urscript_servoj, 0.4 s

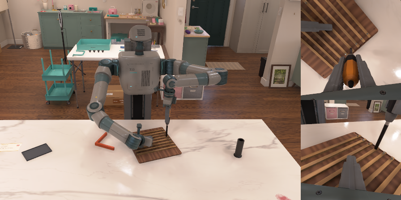R joints 71 12 -84 58 -46 98 -103, 536 34 791, -76 46 -46, 52 86 0, 0. L joints 100 37 -91 119 -81 91 -29, 507 145 907, -1 0 -100, -93 35 1, 27. Torso joints 584. Base. Camera 1933 -155 1775, -88 12 -45, 12 99 3
servoj([1.2477, 0.2127, -1.4605, 1.0078, -0.8057, 1.7128, -1.8029]) # right
rq_move(255) # right
servoj([1.7407, 0.6515, -1.5874, 2.0808, -1.4089, 1.5801, -0.5027]) # left
rq_move(202) # left
set_torso([0.584])
set_base([0.000, 0.000, 0.0000])

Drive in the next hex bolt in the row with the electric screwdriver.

servoj([1.2475, 0.2129, -1.4635, 1.0100, -0.8114, 1.7090, -1.8016]) # right
servoj([1.7358, 0.6519, -1.5905, 2.0850, -1.4207, 1.5741, -0.4996]) # left
rq_move(222) # left
set_base([0.000, 0.000, -0.0002])
